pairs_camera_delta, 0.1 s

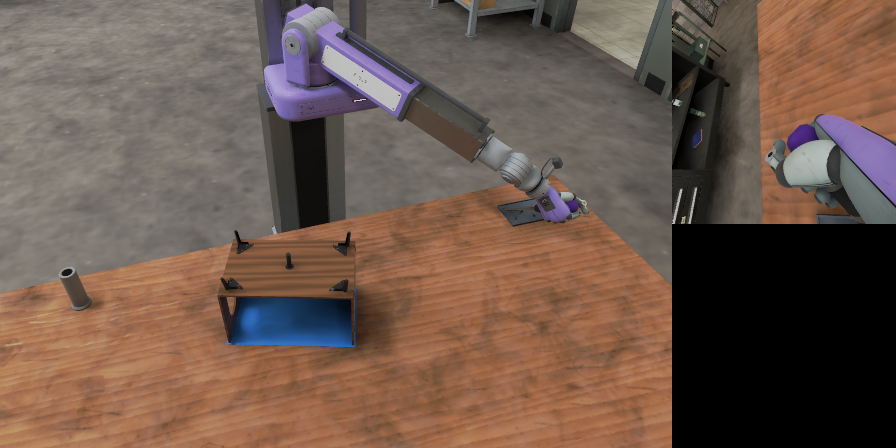R 664 -44 1515, 85 -1 52, 16 96 -23, 0, tips 37 65 102, 19 31 73, 5 29 74, -8 26 69, -20 27 69. Base. Camera 1031, -3 -77 -64

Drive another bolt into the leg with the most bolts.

position x=-2 y=-1 z=+0 rotation rx=+0.0 ry=+0.0 rz=-0.1 thumb thumb_x=-2 thumb_y=+5 thumb_z=-3 index index_x=+1 index_y=-1 index_z=-11 middle middle_x=+0 middle_y=+0 middle_z=-1 ring ring_x=+0 ring_y=+3 ring_z=-16 little little_x=+3 little_y=+0 little_z=-17
